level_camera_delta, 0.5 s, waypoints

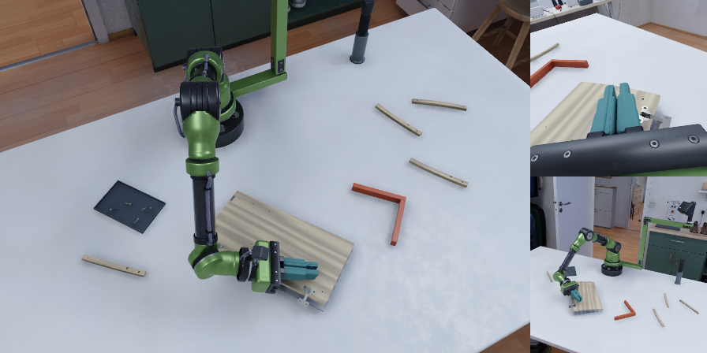R 91 894 407, 96 26 2, 3 -1 -100, 6. Camera 967, 0 81 59, 100 0 0

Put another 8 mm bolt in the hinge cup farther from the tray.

R502507470500500500494
